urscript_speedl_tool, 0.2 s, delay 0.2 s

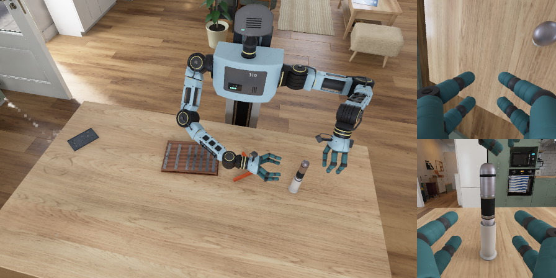R 306 1022 669, 98 0 -21, -21 0 -98, 69, tips 18 -43 131, 19 43 131, -19 43 131, -19 -43 131. L 477 881 582, -10 89 -45, 6 46 89, 28, tips 19 22 131, 19 -22 131, -19 -22 131, -19 22 131. Base. Camera 1166, 0 77 64, 100 1 0

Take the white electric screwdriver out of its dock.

speedl(in_tool([0.002, -0.001, -0.006, 0.00, 0.00, 0.00]), a=5) # right
rq_move(96) # right
set_thumb([0.000, 0.000, 0.000]) # right
set_index([0.000, 0.000, 0.000]) # right
set_middle([0.000, 0.000, 0.000]) # right
set_ring([0.000, 0.000, 0.000]) # right
speedl(in_tool([0.006, 0.001, -0.004, 0.00, 0.00, 0.00]), a=5) # left
rq_move(190) # left
set_thumb([0.000, 0.000, 0.000]) # left
set_index([0.000, 0.000, 0.000]) # left
set_middle([0.000, 0.000, 0.000]) # left
set_ring([0.000, 0.000, 0.000]) # left
set_base([-0.004, 0.013, 0.00])
